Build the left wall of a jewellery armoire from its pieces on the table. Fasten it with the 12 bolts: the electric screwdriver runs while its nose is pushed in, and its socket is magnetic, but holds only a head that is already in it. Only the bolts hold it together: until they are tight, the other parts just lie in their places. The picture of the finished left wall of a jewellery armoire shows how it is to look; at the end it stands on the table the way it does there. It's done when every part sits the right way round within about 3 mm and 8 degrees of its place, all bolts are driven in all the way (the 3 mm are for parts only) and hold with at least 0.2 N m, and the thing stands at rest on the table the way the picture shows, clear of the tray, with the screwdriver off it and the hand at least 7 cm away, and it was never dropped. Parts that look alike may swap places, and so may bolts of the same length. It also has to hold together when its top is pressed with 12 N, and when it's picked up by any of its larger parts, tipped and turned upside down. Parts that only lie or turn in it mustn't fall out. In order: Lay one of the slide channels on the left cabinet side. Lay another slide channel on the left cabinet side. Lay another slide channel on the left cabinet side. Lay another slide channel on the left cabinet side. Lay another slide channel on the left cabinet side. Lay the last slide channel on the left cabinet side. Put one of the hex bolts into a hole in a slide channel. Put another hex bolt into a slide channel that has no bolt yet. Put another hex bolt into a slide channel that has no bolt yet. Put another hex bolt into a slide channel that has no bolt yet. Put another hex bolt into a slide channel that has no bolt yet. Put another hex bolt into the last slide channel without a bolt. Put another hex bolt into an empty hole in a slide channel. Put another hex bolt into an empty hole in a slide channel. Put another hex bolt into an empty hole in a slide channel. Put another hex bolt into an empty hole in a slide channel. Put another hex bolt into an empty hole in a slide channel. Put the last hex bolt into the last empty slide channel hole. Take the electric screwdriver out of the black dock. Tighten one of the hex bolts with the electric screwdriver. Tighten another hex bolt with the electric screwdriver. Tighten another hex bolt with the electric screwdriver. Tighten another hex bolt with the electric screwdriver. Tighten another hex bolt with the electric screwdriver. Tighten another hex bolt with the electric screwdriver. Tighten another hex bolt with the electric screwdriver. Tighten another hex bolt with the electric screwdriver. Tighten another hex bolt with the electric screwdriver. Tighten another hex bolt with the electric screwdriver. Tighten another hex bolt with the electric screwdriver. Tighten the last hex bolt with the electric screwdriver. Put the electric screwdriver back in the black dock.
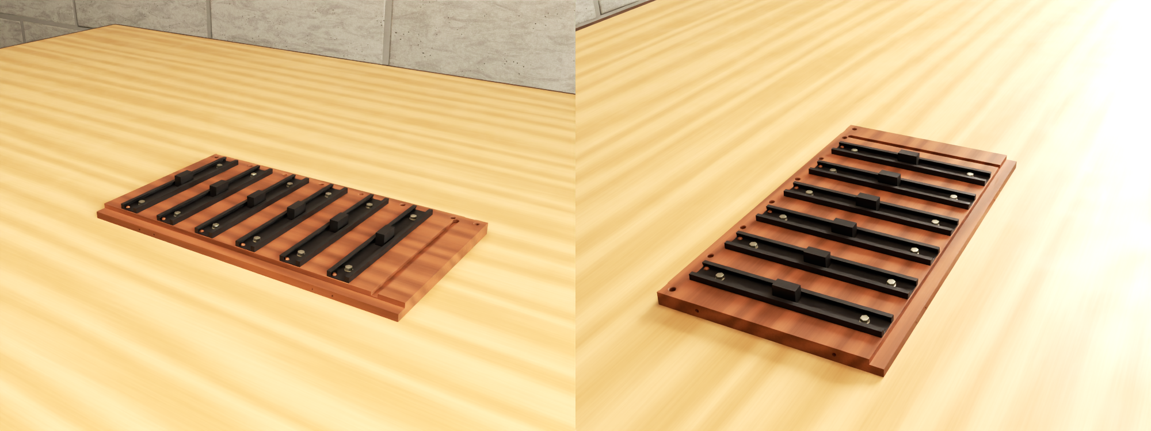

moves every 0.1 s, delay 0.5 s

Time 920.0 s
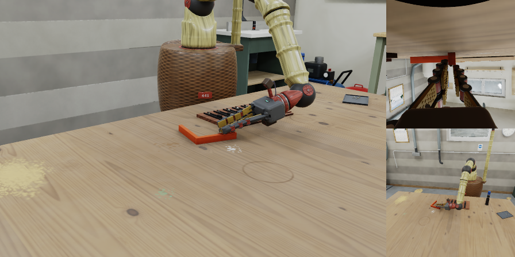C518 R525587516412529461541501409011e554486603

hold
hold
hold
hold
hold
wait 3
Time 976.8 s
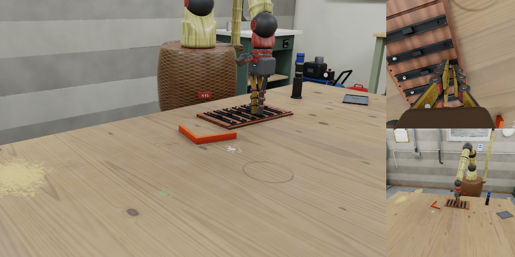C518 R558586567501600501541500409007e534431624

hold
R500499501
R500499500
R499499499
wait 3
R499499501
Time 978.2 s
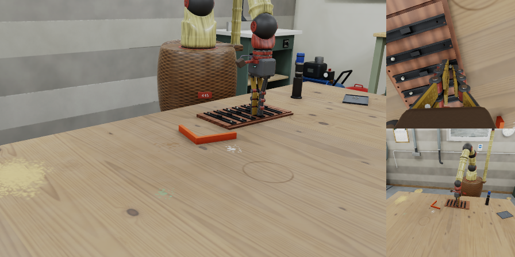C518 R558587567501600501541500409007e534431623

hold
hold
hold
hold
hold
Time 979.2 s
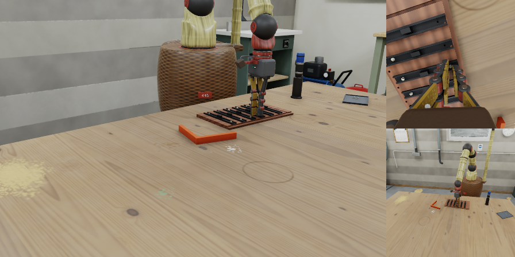C518 R558587567501600501541500409007e534432623

hold
hold
hold
hold
hold
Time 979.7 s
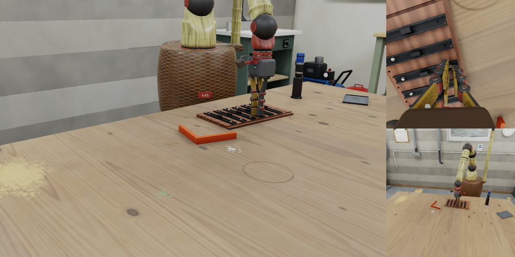C518 R558587567501600501541500409007e534432623

hold
hold
hold
hold
hold
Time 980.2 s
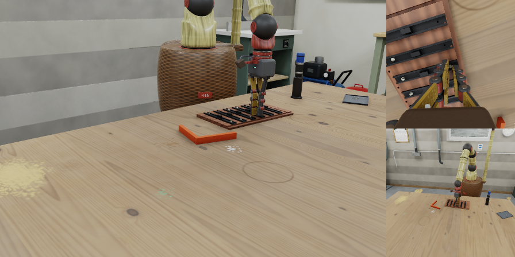C518 R558587567501600501541500409007e534432623

hold
hold
hold
hold
hold
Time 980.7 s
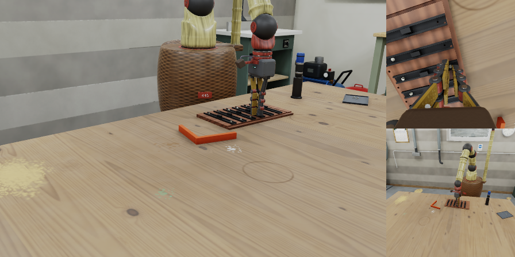C518 R558587567501600501541500409007e534432623

hold
hold
hold
hold
hold
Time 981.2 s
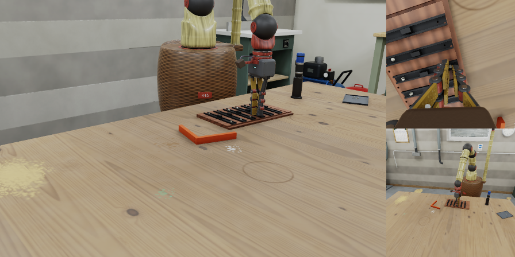C518 R558587567501600501541500409007e534432623

hold
hold
hold
hold
hold
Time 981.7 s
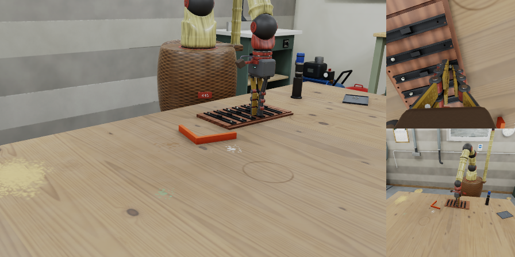C518 R558587567501600501541500409007e534432623

hold
hold
hold
hold
hold
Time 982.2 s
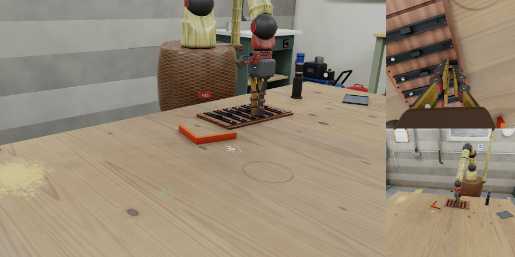C518 R558587567501600501541500409007e534432623

hold
hold
hold
hold
hold
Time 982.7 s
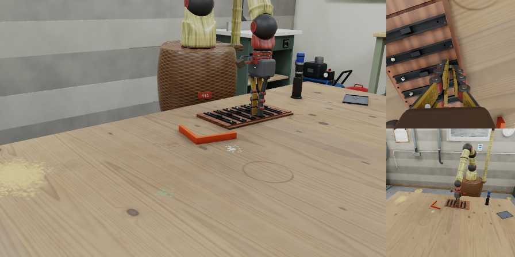C518 R558587567501600501541500409007e534432623

hold
hold
hold
hold
R499499500499500500505
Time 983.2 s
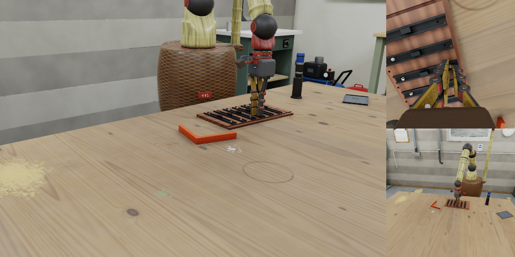C518 R558587567501600501541500409007e534432623

hold
hold
hold
R499499500500500500505
hold
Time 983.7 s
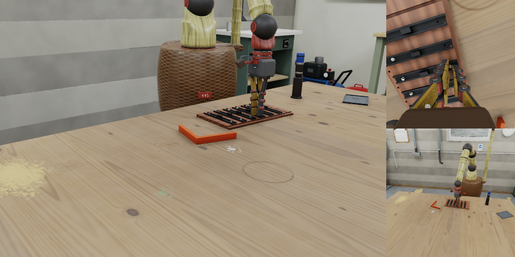C518 R558587567501600501541500409007e534431623

R498499502
R498497502500500500497
R499494502
R501487502500501500497
R504482504500503500503
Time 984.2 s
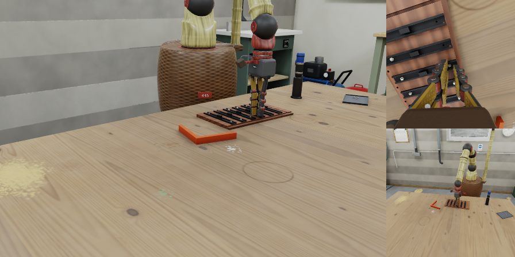C518 R558587567501600501541500409011e534431623

R509481508500509500500
R517484513500516500500
R527489519500523500500
R535493524500528500500
R539497527500531499500
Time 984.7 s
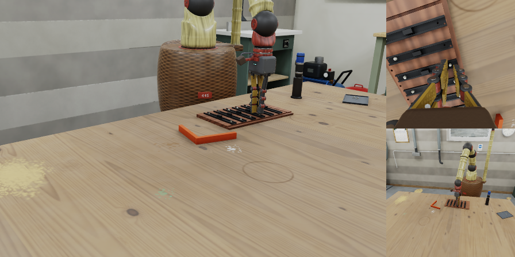C518 R559583568501600500539500408006e534429626

R540499528500533499500
R540500528501533499500
R540500528501533499500
R541500528500533499500
R541500528500533499500
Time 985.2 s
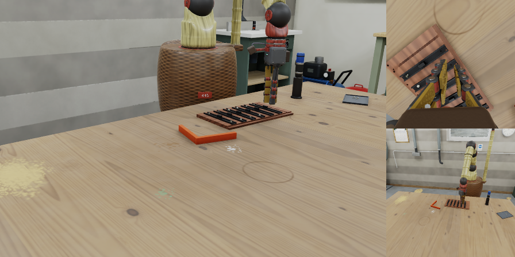C518 R574578578501600500496500400015e541425633

R540500527501533499500
R538500526501533499500
R539500525500533499500
R540499526500533499500
R541499526501533499500
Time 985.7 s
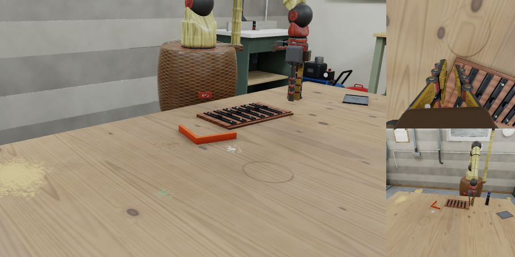C518 R595579593501600499440500420015e553426641

R541499526501533499500
R540501526500533499500
R539501527500534499500
R540499527500534499500
R541498527500533499500
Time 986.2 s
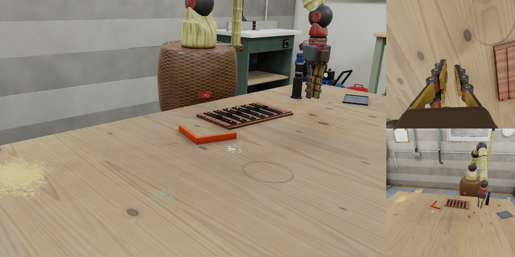C518 R617580607501600499405500470015e565429648

R541498528500533499500
R540498528500533499500
R539498528501533499500
R539500527501533499500
R539500527500533499500
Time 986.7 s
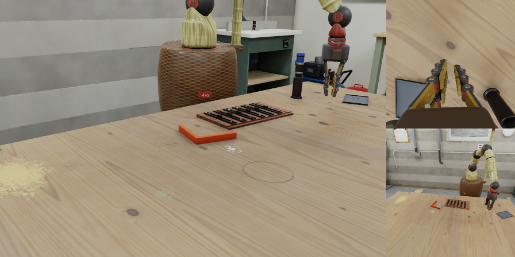C518 R638581622500600498405500530015e576434656

R539500527500532499500
R536501525500530499500
R531502521500527499500
R523505517500520499500
R514506511500513499500
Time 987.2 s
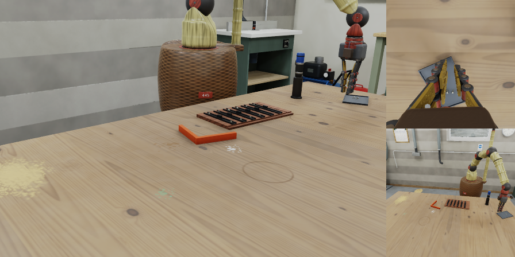C518 R660581637499600499440500580015e588441664

R505506506500506499500
R500503501
R498501500
hold
hold
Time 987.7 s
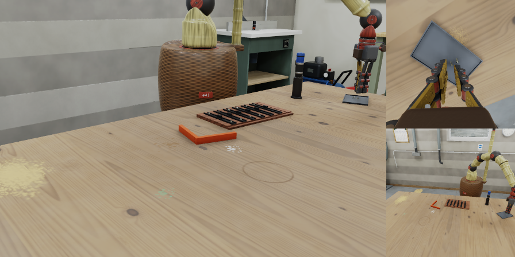C518 R675584648499600500478500598015e596449669

hold
hold
hold
hold
hold
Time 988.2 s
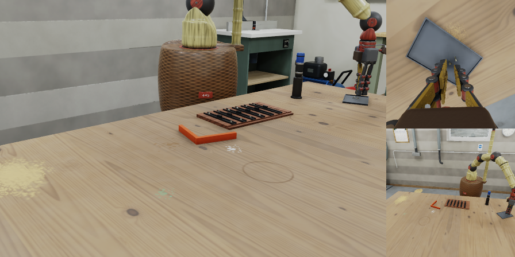C518 R676586648499600500479500598015e596450669

R499498501
hold
hold
hold
hold
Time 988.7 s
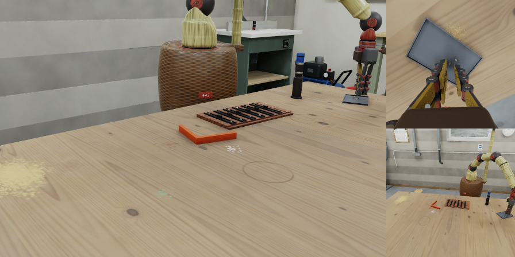C518 R676586648500600500479500598015e596450669

hold
hold
hold
hold
hold
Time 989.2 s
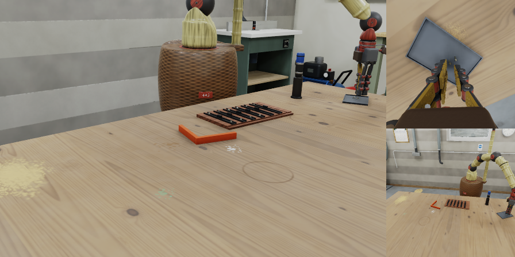C518 R676586648500600500479500598015e596450669

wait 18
R499498501500500500496
R499500501
R500502500500501500500
R500505500500502500506
R499506500
R498506500500501499500
R498505501
R498503501
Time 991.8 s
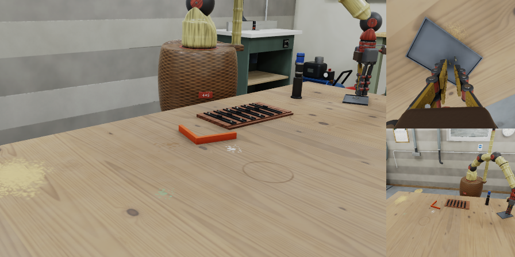C518 R676587648499600500480500598014e597451669

hold
R499499500
hold
hold
R499499501
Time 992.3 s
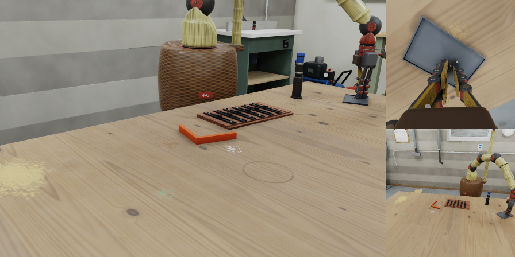C518 R676590648500600500481500598011e598453669

hold
R499499501500500500496
hold
hold
hold
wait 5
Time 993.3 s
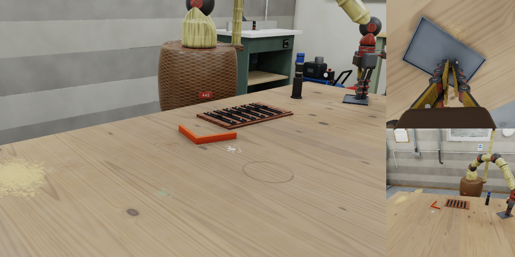C518 R676590648500600500481500598007e598453668

R499497501
R499495501
R499488500
R497481499
R491478494
R484479488
R475485480500501500500
R468491475
R462496470500501501500
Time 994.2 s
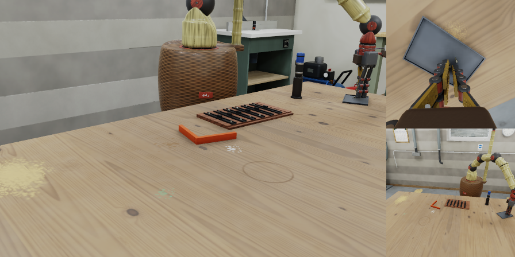C518 R676587647500600500481500598006e596451669

R461497468
R461497468500501501500
R460497468
R459497468499501500500
R459496467499501500500
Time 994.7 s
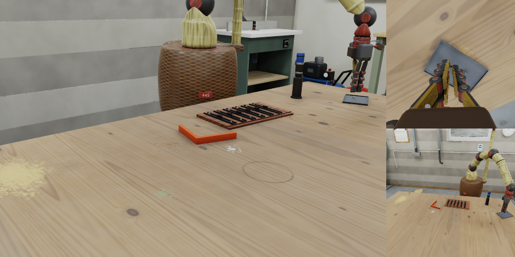C518 R662581636500600500483500598006e588441663

R459496467499501501500
R460498467500501501500
R461498467500501501500
R460497467499501501500
R461496467499501501500
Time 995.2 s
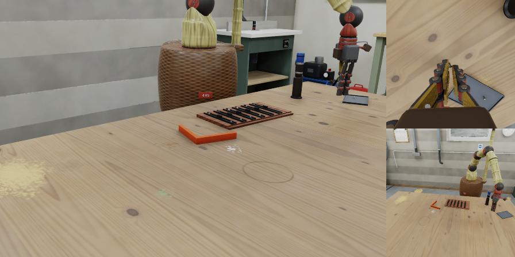C518 R641580618500600500484500599006e577435653

R460497468
R460498468500501501500
R460498468
R459498468499501500500
R459497468499501500500
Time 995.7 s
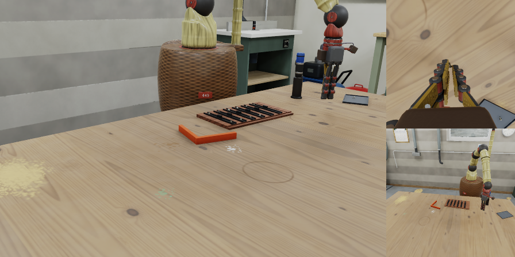C518 R621579599499600500486500599006e566432644

R459497468499501501500
R459497468499501501500
R459498468499501501500
R459496467499501501500
R459497468500501501500
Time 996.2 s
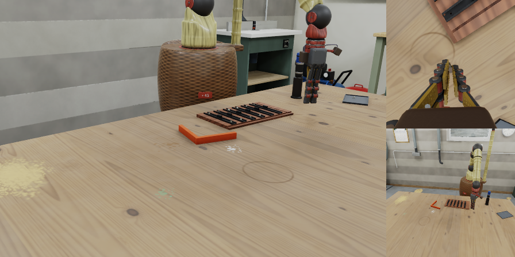C518 R599579581499600500488500599006e555431634

R460498469500501500500
R460500469499501500500
R460499466499501501500
R461498465499501501500
R461498466499501501500
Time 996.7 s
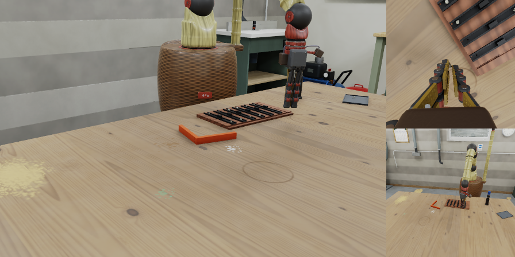C518 R578579563499600500490500599006e544432625

R461497467499501501500
R460497469
R460498469500501500500
R460498469
R460499469499501501500
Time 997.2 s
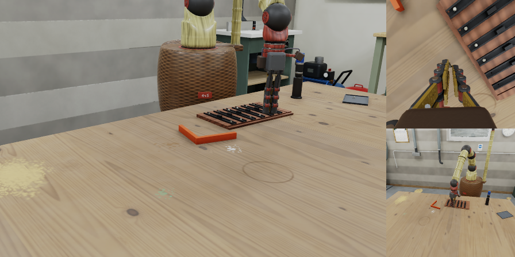C518 R558579545498600499492500600006e533436615

R460499469499502501500
R464501473
R470504479
R480507486
R489509492
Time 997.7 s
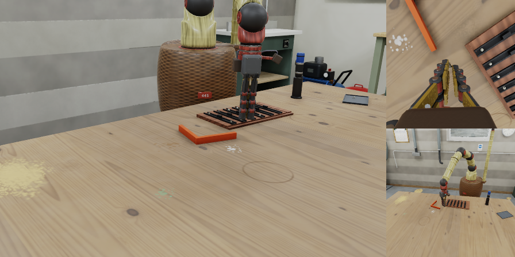C518 R537579527498600500493500600006e522443607

R496507497
R499504500
hold
hold
hold
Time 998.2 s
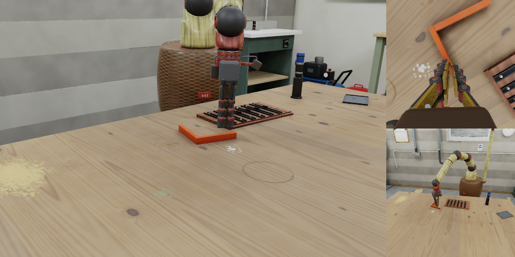C518 R523583516498600500495500600006e515450600

R499499501
hold
hold
hold
hold
hold
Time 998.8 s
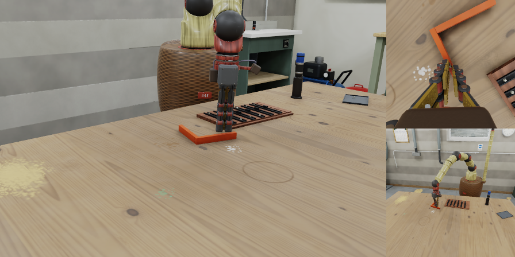C518 R523584516498600499495501600006e515451600

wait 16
R500499501500499500500
R499500501500496500500
R499501501500492499500
R499502502500490499500
R499503502499492499500
R499503502499496500500
R500501501500498500500
hold
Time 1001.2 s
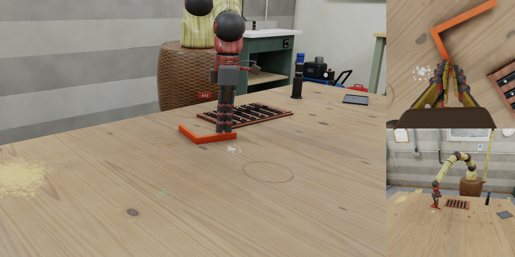C518 R523585516498600499491501600006e515452599

hold
hold
hold
hold
hold
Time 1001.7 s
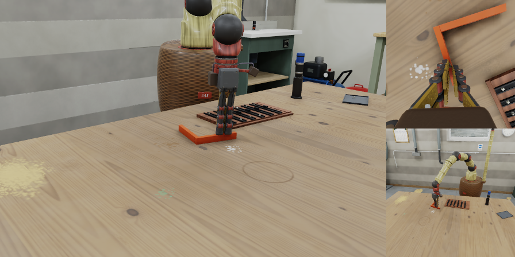C518 R523586516499600499480501598006e515452599

R499499501500500500508
hold
hold
hold
hold
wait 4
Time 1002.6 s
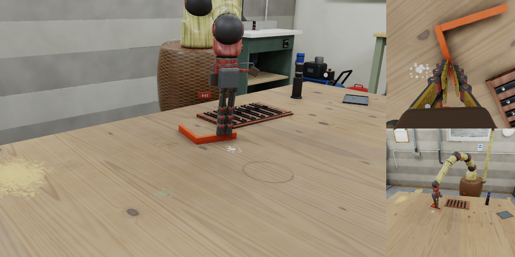C518 R523586516499600499480501598014e515452599

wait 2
R499499502
R499498502
R499495501500499500500
R499491500500496500500
R499489500500488500500
R499491501500477500500
R499494500500468500500
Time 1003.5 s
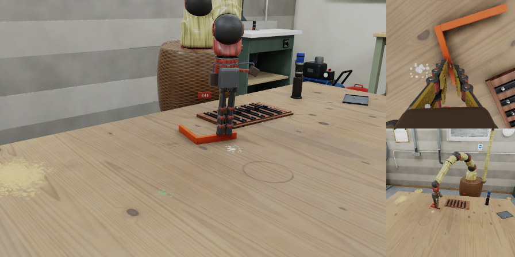C518 R523586516499600499480501598014e515452599

R500497500500463499500
R500498500500461499500
R499498500500460500500
R499497500500459500500
R499497501500459500500
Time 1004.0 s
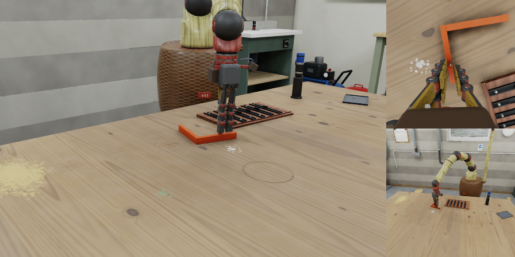C518 R523583516499600498457501590015e515450600

R499497501500460500500
R499498501500460500500
R499498500500459500500
R499498500500459500500
R499498500500459500500
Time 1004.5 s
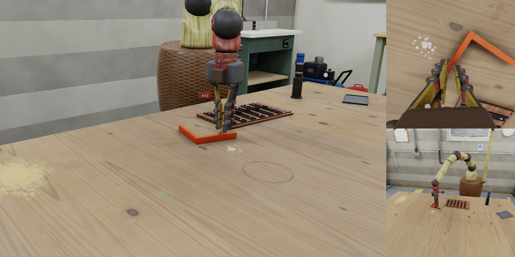C518 R522583515500600498408501538015e514450600

R499498501500460500500
R499497501500460500500
R499497501500459500500
R499498500500459500500
R500498500500460500500
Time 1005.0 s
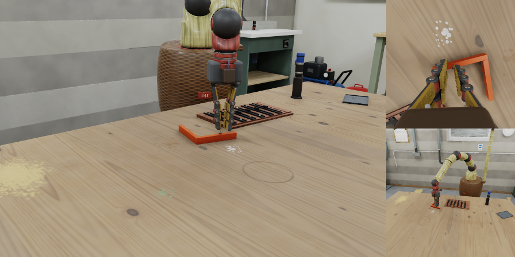C518 R522582514501600498406501465015e514450600

R500498500500460500500
R499497501500459500500
R498498501500460500500
R498497501500461501500
R499497501499468504500
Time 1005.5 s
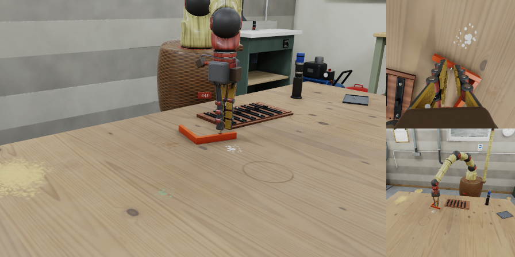C518 R523582514502600499456500410015e514450600

R501497501497477507500
R502498502495487511500
R503498502494495515500
R503498502493500516500
R503498502492501516500
